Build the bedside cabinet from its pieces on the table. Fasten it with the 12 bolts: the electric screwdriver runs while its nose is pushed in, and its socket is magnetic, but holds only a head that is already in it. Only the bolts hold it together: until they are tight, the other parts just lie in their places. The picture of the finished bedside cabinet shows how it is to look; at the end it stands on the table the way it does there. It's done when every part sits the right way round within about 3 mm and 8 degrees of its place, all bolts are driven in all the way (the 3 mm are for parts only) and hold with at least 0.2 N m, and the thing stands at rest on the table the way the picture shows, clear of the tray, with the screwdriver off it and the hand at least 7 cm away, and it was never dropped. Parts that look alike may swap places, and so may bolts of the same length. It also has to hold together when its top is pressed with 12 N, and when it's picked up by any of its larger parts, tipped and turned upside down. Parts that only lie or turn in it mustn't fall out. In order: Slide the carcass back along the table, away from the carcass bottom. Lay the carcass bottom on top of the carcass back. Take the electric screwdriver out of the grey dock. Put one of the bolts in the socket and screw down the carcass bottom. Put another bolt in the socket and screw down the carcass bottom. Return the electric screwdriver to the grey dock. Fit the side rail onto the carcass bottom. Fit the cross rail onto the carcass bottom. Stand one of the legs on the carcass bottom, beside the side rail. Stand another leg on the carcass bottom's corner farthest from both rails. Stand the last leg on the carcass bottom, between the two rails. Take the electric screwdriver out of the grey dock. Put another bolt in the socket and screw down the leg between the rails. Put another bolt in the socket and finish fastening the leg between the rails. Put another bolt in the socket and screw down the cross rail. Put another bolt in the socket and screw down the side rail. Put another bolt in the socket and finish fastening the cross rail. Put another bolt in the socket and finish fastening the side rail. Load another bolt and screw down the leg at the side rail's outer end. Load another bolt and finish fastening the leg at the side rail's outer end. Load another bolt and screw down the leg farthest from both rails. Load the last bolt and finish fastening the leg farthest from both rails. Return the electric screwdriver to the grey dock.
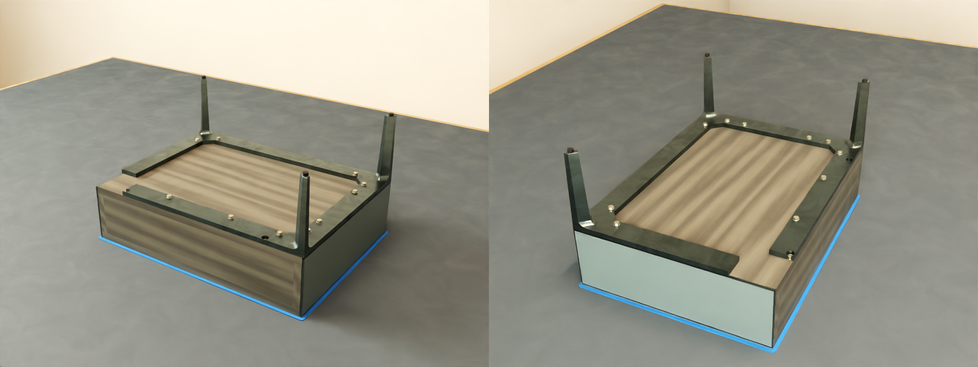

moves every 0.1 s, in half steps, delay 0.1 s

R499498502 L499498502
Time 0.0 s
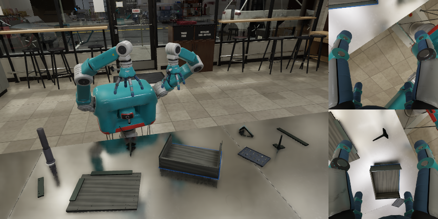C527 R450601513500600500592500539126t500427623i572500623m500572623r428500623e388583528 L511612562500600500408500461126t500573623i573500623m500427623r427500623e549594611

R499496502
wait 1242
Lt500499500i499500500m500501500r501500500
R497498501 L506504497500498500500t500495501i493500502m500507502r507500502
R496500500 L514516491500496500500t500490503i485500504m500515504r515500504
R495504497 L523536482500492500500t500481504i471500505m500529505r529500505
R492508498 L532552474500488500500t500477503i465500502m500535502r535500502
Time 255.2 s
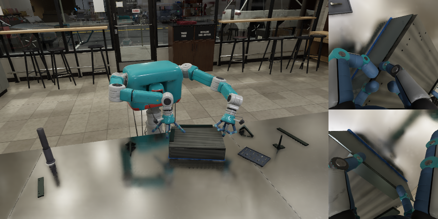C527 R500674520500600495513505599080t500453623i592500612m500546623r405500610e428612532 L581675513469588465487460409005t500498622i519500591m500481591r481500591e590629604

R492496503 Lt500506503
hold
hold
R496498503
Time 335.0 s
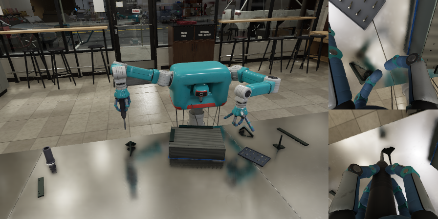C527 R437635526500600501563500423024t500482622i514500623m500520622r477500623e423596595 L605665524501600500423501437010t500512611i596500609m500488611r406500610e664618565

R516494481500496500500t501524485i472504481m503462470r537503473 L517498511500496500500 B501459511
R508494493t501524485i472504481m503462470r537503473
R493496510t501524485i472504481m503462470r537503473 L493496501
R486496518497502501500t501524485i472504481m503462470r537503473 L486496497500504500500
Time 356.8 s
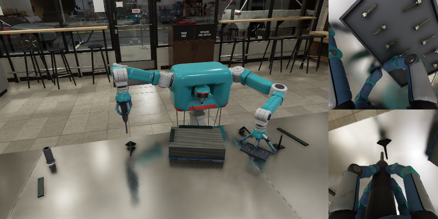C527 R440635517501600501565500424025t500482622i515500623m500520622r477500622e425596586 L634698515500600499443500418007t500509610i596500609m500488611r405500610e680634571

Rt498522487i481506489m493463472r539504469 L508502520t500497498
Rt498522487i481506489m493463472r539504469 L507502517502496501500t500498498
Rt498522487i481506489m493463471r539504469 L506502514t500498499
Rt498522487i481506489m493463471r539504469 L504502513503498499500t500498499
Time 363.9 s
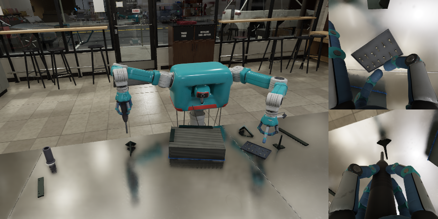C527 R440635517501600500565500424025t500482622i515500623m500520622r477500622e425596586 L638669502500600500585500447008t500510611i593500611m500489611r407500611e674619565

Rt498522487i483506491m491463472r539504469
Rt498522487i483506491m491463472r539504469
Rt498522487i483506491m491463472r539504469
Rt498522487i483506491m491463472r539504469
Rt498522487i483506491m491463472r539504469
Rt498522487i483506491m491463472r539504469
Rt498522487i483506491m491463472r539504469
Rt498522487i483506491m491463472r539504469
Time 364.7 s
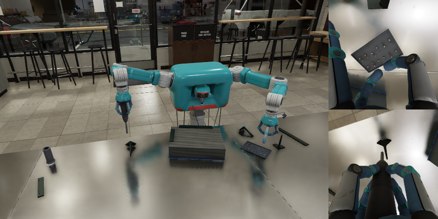C527 R440635517501600500565500424025t500482622i515500623m500520622r477500622e425596586 L638669502500600500585500447008t500510611i593500611m500489611r407500611e674619565

Rt498522487i483506491m491463472r539504469
Rt498522487i483506491m491463472r539504469
Rt498522487i483506491m491463472r539504469
Rt498522487i483506491m491463472r539504469
Rt498522487i483506491m491463472r539504469
Rt498522487i483506491m491463473r539504469
Rt498522487i483506491m491463473r539504469
Rt498522487i483506491m491463472r539504469
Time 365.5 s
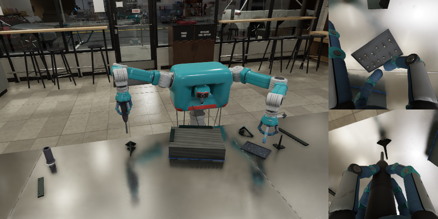C527 R440635517501600500565500424025t500482622i515500623m500520622r477500622e425596586 L638669502500600500585500447008t500510611i593500611m500489611r407500611e674619565

Rt498522487i483506491m491463472r539504469
Rt498522487i483506491m491463472r539504469
Rt498522487i483506491m491463473r539504469
Rt498522487i483506491m491463473r539504469
Rt498522487i483506491m491463472r539504469
Rt498522487i483506491m491463472r539504469
Rt498522487i483506491m491463472r539504469
Rt498522487i483506491m491463473r539504469
Rt498522487i483506491m491463473r539504469
Rt498522487i483506491m491463472r539504469
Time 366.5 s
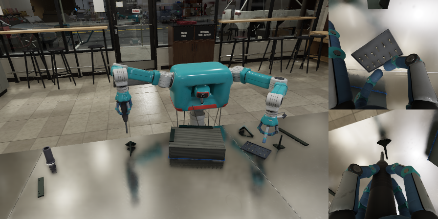C527 R440635517501600500565500424025t500482622i515500623m500520622r477500622e425596586 L638669502500600500585500447008t500510611i593500611m500489611r407500611e674619565

Rt498522487i483506491m491463472r539504469
Rt498522487i483506491m491463472r539504469
Rt498522487i483506491m491463473r539504469
Rt498522487i483506491m491464473r539504469
Rt498522487i483506491m491463472r539504469
Rt498522487i483506491m491463472r539504469
Rt498522487i483506491m491463472r539504469
Rt498522487i483506491m491464473r539504469
Rt498522487i483507491m491464473r539504469
Rt498522487i483507491m491463472r539504469
Rt498522487i483507491m491463472r539504469
Rt498522487i483507491m491463472r539504469
Rt498522487i483507491m491464473r539504469
Rt498522487i483507491m491464473r539504469
Rt498522487i483507491m491463472r539504469
Rt498522487i483507491m491463472r539504469
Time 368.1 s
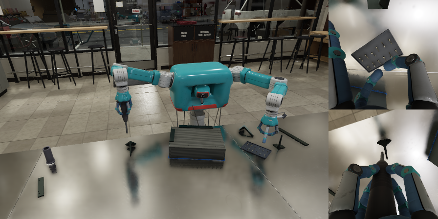C527 R440635517501600500565500424025t500482622i515500623m500520622r477500622e425596586 L638669502500600500585500447008t500510611i593500611m500489611r407500611e674619565

Rt498522487i483507491m491463472r539504469
Rt498522487i483507491m491464473r539504469
Rt498522487i483507491m491464473r539504469
Rt498522487i483507491m491463472r539504469
Rt498522487i483507491m491463472r539504469
Rt498522487i483507491m491463472r539504469
Rt498522487i483507491m491464473r539504469
Rt498522487i483507491m491464473r539504469
Rt498522487i483507491m491463472r539504469
Rt498522487i483507491m491463472r539504469
Rt498522487i483507491m491463473r539504469
Rt498522487i483507491m491464473r539504469
Rt498522487i483507491m491463473r539504469
Rt498522487i483507491m491463472r539504469
Rt498522487i483507491m491463472r539504469
Rt498522487i483507491m491463473r539504469
Rt498522487i483507491m491464473r539504469
Rt498522487i483507491m491463473r539504469
Rt498522487i483507491m491463472r539504469
Rt498522487i483507491m491463472r539504469
Rt498522487i483507491m491463473r539504469
Rt498522487i483507491m491464473r539504469
Rt498522487i483507491m491463473r539504469
Rt498522487i483507491m491463472r539504469
Rt498522487i483507491m491463472r539504469
Rt498522487i483507491m491464473r539504469
Rt498522487i483507491m491464473r539504469
Rt498522487i483507491m491463473r539504469
Rt498522487i483507491m491463472r539504469
Rt498522487i483507491m491463472r539504469
Rt498522487i483507491m491464473r539504469
Rt498522487i483507491m491464473r539504469
Rt498522487i483507491m491463473r539504469
Rt498522487i483507491m491463472r539505469
Rt498522487i483507491m491463473r539505469
Rt498522487i483507491m491464473r539505469
Rt498522487i483507491m491464473r539505469
Rt498522487i483507491m491463473r539505469
Rt498522487i483507491m491463472r539505469
Rt498522487i483507491m491463473r539505469
Rt498522487i483507491m491464473r539505469
Rt498522487i483507491m491464473r539505469
Rt498522487i483507491m491463473r539505469
Rt498522487i483507491m491463472r539505469
Rt498522487i483507491m491463473r539505469
Rt498522487i483507491m491464473r539505469
Rt498522487i483507491m491464473r539505469
Rt498522487i483507491m491463473r539505469
Rt498522487i483507491m491463472r539505469
Rt498522487i483507491m491463473r539505469
Rt498522487i483507491m491464473r539505469
Rt498522487i483507491m491464473r539505469
Rt498522487i483507491m491463473r539505469
Rt498522487i483507491m491463473r539505469
Rt498522487i483507491m491463473r539505469
Rt498522487i483507491m491463473r539505469
Rt498522487i483507491m491463473r539505469
Rt498522487i483507491m491463473r539505469
Rt498522487i483507491m491463473r539505469
Rt498522487i483507491m491463473r539505469
Rt498522487i483507491m491463473r539505469
Rt498522487i483507491m491463473r539505469
Rt498522487i483507491m491463473r539505469
Rt498522487i483507491m491463473r539505469
Rt498522487i483507491m491463473r539505469
Rt498522487i483507491m491463473r539505469
Rt498522487i483507491m491463473r539505469
Rt498522487i483507491m491463473r539505469
Rt498522487i483507491m491463473r539505469
Rt498522487i483507491m491463473r539505469
Rt498522487i483507491m491464473r539505469
Rt498522487i483507491m491464473r539505469
Rt498522487i483507491m491463473r539505469
Rt498522487i483507491m491463473r539505469
Rt498522487i483507491m491463473r539505469
Rt498522487i483507491m491464473r539505469
Rt498522487i483507491m491464473r539505469
Rt498522487i483507491m491463473r539505469
Rt498522487i483507491m491463473r539505469
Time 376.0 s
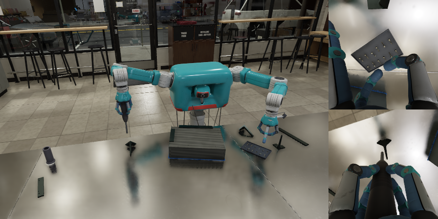C527 R440635517501600500565500424025t500482622i515500623m500520622r477500622e425596586 L638669502500600500585500447008t500510611i593500611m500489611r407500611e674619565

Rt498522487i483507491m491463473r539505469
Rt498522487i483507491m491464473r539505469
Rt498522487i483507491m491464473r539505469
Rt498522487i483507491m491463473r539505469
Rt498522487i483507491m491463473r539505469
Rt498522487i483507491m491463473r539505469
Rt498522487i483507491m491464473r539505469
Rt498522487i483507491m491464473r539505469
Rt498522487i483507491m491463473r539505469
Rt498522487i483507491m491463473r539505469
Rt498522487i483507491m491463473r539505469
Rt498522487i483507491m491464473r539505469
Rt498522487i483507491m491464473r539505469
Rt498522487i483507491m491463473r539505469
Rt498522487i483507491m491463473r539505469
Rt498522487i483507491m491463473r539505469
Rt498522487i483507491m491464473r539505469
Rt498522487i483507491m491464473r539505469
Rt498522487i483507491m491463473r539505469
Rt498522487i483507491m491463473r539505469
Rt498522487i483507491m491463473r539505469
Rt498522487i483507491m491464473r539505469
Rt498522487i483507491m491464473r539505469
Rt498522487i483507491m491463473r539505469
Rt498522487i483507491m491463473r539505469
Rt498522487i483507491m491463473r539505469
Rt498522487i483507491m491464473r539505469
Rt498522487i483507491m491464473r539505469
Rt498522487i483507491m491463473r539505469
Rt498522487i483507491m491463473r539505469
Rt498522487i483507491m491463473r539505469
Rt498522487i483507491m491464473r539505469
Rt498522487i483507491m491464473r539505469
Rt498522487i483507491m491463473r539505469
Rt498522487i483507491m491463473r539505469
Rt498522487i483507491m491463473r539505469
Rt498522487i483507491m491464473r539505469
Rt498522487i483507491m491464473r539505469
Rt498522487i483507491m491463473r539505469
Rt498522487i483507491m491463473r539505469
Rt498522487i483507491m491463473r539505469
Rt498522487i483507491m491464473r539505469
Rt498522487i483507491m491464473r539505469
Rt498522487i483507491m491463473r539505469
Rt498522487i483507491m491463473r539505469
Rt498522487i483507491m491463473r539505469
Rt498522487i483507491m491464473r539505469
Rt498522487i483507491m491464473r539505469
Rt498522487i483507491m491463473r539505469
Rt498522487i483507491m491463473r539505469
Rt498522487i483507491m491463473r539505469
Rt498522487i483507491m491464473r539505469
Rt498522487i483507491m491464473r539505469
Rt498522487i483507491m491463473r539505469
Rt498522487i483507491m491463473r539505469
Rt498522487i483507491m491463473r539505469
Rt498522487i483507491m491464473r539505469
Rt498522487i483507491m491464473r539505469
Rt498522487i483507491m491464473r539505469
Rt498522487i483507491m491463473r539505469
Rt498522487i483507491m491463473r539505469
Rt498522487i483507491m491463473r539505469
Rt498522487i483507491m491464473r539505469
Rt498522487i483507491m491464473r539505469
Rt498522487i483507491m491464473r539505469
Rt498522487i483507491m491463473r539505469
Rt498522487i483507491m491463473r539505469
Rt498522487i483507491m491464473r539505469
Rt498522487i483507491m491464473r539505469
Rt498522487i483507491m491464473r539505469
Rt498522487i483507491m491463473r539505469
Rt498522487i483507491m491463473r539505469
Rt498522487i483507491m491464473r539505469
Rt498522487i483507491m491464473r539505469
Rt498522487i483507491m491464473r539505469
Rt498522487i483507491m491463473r539505469
Rt498522487i483507491m491463473r539505469
Rt498522487i483507491m491464473r539505469
Rt498522487i483507491m491464473r539505469
Rt498522487i483507491m491464473r539505469
Rt498522487i483507491m491463473r539505469
Rt498522487i483507491m491463473r539505469
Rt498522487i483507491m491464473r539505469
Rt498522487i483507491m491464473r539505469
Rt498522487i483507491m491464473r539505469
Rt498522487i483507491m491463473r539505469
Rt498522487i483507491m491463473r539505469
Rt498522487i483507491m491464473r539505469
Rt498522487i483507491m491464473r539505469
Rt498522487i483507491m491464473r539505469
Rt498522487i483507491m491463473r539505469
Rt498522487i483507491m491463473r539505469
Rt498522487i483507491m491464473r539505469
Rt498522487i483507491m491464473r539505469
Rt498522487i483507491m491464473r539505469
Rt498522487i483507491m491463473r539505469
Rt498522487i483507491m491463473r539505469
Rt498522487i483507491m491464473r539505469
Rt498522487i483507491m491464473r539505469
Rt498522487i483507491m491464473r539505469
Rt498522487i483507491m491463473r539505469
Rt498522487i483507491m491463473r539505469
Rt498522487i483507491m491464473r539505469
Rt498522487i483507491m491464473r539505469
Rt498522487i483507491m491464473r539505469
Rt498522487i483507491m491463473r539505469
Rt498522487i483507491m491463473r539505469
Rt498522487i483507491m491464473r539505469
Rt498522487i483507491m491464473r539505469
Rt498522487i483507491m491464473r539505469
Rt498522487i483507491m491463473r539505469
Rt498522487i483507491m491463473r539505469
Rt498522487i483507491m491464473r539505469
Rt498522487i483507491m491464473r539505469
Rt498522487i483507491m491464473r539505469
Rt498522487i483507491m491463473r539505469
Rt498522487i483507491m491463473r539505469
Rt498522487i483507491m491464473r539505469
Rt498522487i483507491m491464473r539505469
Rt498522487i483507491m491464473r539505469
Rt498522487i483507491m491463473r539505469
Rt498522487i483507491m491463473r539505469
Rt498522487i483507491m491464473r539505469 L496502503500504500500
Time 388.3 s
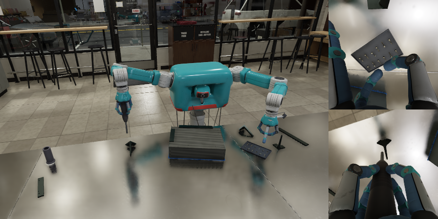C527 R440635517501600500565500424025t500482622i515500623m500520622r477500622e425596586 L638669502500600500585500447008t500510611i593500611m500489611r407500611e674619565

Rt498522487i483507491m491464473r539505469 L494512503500508500500
Rt498522487i483507491m491464473r539505469 L489530508500516500500
Rt498522487i483507491m491464473r539505469 L484544510500526500500
Rt498522487i483507491m491463473r539505469 L484550510500530500500
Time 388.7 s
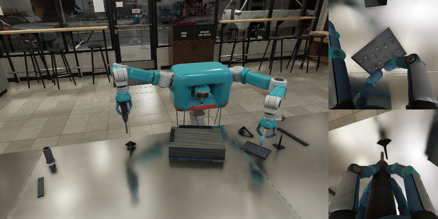C527 R440635517501600500565500424025t500482622i515500623m500520622r477500622e425596586 L636676503500600501578500437008t500510611i593500611m500489611r407500611e673623565

Rt498522487i483507491m491464473r539505469 L486552510500528500500
Rt498522487i483507491m491464473r539505469 L487540511500522500500
Rt498522487i483507491m491464473r539505469 L489524508499516502500
Rt498522487i483507491m491464473r539505469 L493508505
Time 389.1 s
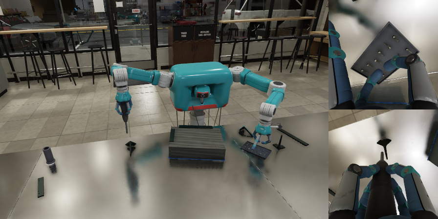C527 R440635517501600500565500424025t500482622i515500623m500520622r477500622e425596586 L633685505500600501566501425008t500510611i593500611m500489611r407500611e673628565

Rt498522487i483507491m491464473r539505469 L498500504500502500500
Rt498522487i483507491m491464473r539505469
Rt498522487i483507491m491464473r539505469
Rt498522487i483507491m491464473r539505469
Rt498522487i483507491m491464473r539505469
Rt498522487i483507491m491464473r539505469
Rt498522487i483507491m491464473r539505469
Rt498522487i483507491m491464473r539505469
Rt498522487i483507491m491464473r539505469
Rt498522487i483507491m491464473r539505469
Rt498522487i483507491m491464473r539505469
Rt498522487i483507491m491464473r539505469
Rt498522487i483507491m491464473r539505469
Rt498522487i483507491m491464473r539505469
Rt498522487i483507491m491464473r539505469
Rt498522487i483507491m491464473r539505469
Rt498522487i483507491m491464473r539505469
Rt498522487i483507491m491464473r539505469
Rt498522487i483507491m491464473r539505469
Rt498522487i483507491m491464473r539505469
Rt498522487i483507491m491464473r539505469
Rt498522487i483507491m491464473r539505469 L499498502
Rt498522487i483507491m491464473r539505469 L499502502
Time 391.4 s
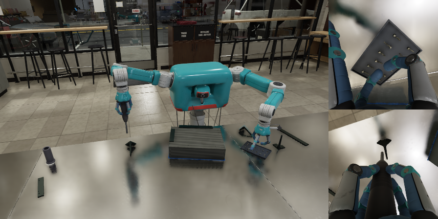C527 R440635517501600500565500424025t500482622i515500623m500520622r477500622e425596586 L632686505500600501565501424008t500510611i593500611m500489611r407500611e673628565

Rt498522487i483507491m491464473r539505469 L499510502
Rt498522487i483507491m491464473r539505469 L501520503
Rt498522487i483507491m491464473r539505469 L501530503
Rt498522487i483507491m491464473r539505469 L501534503
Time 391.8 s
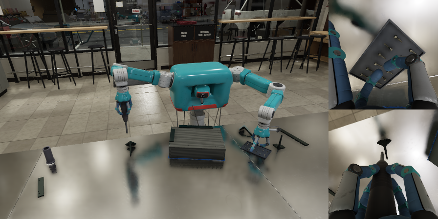C527 R440635517501600500565500424025t500482622i515500623m500520622r477500622e425596586 L632691505500600501565501424008t500510611i593500611m500489611r407500611e672631565

Rt498522487i483507491m491464473r539505469 L499530502500502500500
Rt498522487i483507491m491464473r539505469 L501522503
Rt498522487i483507491m491464473r539505469 L502514501
Rt498522487i483507491m491464473r539505469 L502510501
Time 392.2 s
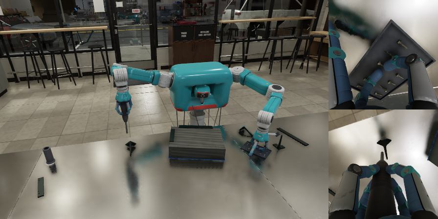C527 R440635517501600500565500424025t500482622i515500623m500520622r477500622e425596586 L632697505500600501564501423008t500510611i593500611m500489611r407500611e672633565

Rt498522487i483507491m491464473r539505469 L500506500
Rt498522487i483507491m491464473r539505469
Rt498522487i483507491m491464473r539505469 L501504503
Rt498522487i483507491m491464473r539505469 Lt500501501
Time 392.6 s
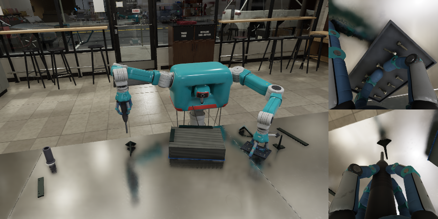C527 R440635517501600500565500424025t500482622i515500623m500520622r477500622e425596586 L632698505500600501564501423007t500510610i593500611m500490610r407500611e671634565

Rt498522487i483507491m491464473r539505469
Rt498522487i483507491m491464473r539505469 Lt500501502
Rt498522487i483507491m491464473r539505469 Lm500499502
Rt498522487i483507491m491464473r539505469
Rt498522487i483507491m491464473r539505469
Rt498522487i483507491m491464473r539505469 Lt500502502
Rt498522487i483507491m491464473r539505469
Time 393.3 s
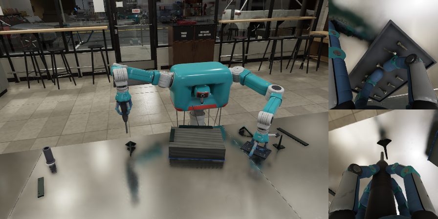C527 R440635517501600500565500424025t500482622i515500623m500520622r477500622e425596586 L632697505500600501564501423006t500510611i593500611m500490611r407500611e671634565

Rt498522487i483507491m491464473r539505469 Lm500498502
Rt498522487i483507491m491464473r539505469
Rt498522487i483507491m491464473r539505469
Rt498522487i483507491m491464473r539505469
Rt498522487i483507491m491464473r539505469 Lt500502503
Rt498522487i483507491m491464473r539505469 Lm500497503
Rt498522487i483507491m491464473r539505469
Rt498522487i483507491m491464473r539505469 Lt500503503
Rt498522487i483507491m491464473r539505469
Rt498522487i483507491m491464473r539505469
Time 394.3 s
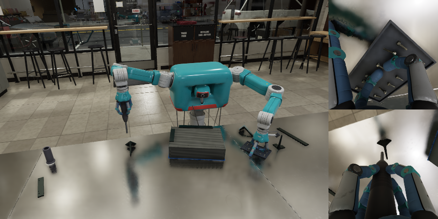C527 R440635517501600500565500424025t500482622i515500623m500520622r477500622e425596586 L632697505500600500564500423006t500510611i593500611m500490611r407500611e671634565

Rt498522487i483507491m491464473r539505469 Lt500496501i503500497m500504501
Rt498522486i483507490m491464473r539505468 Lm500505500
Rt498522486i483507490m491464473r539505468 Lt500495500r497500497
Rt498522486i483507490m491464473r539505468
Rt498522487i483507491m491464474r539505469 Lt500499499i503500497m500502498r497500498
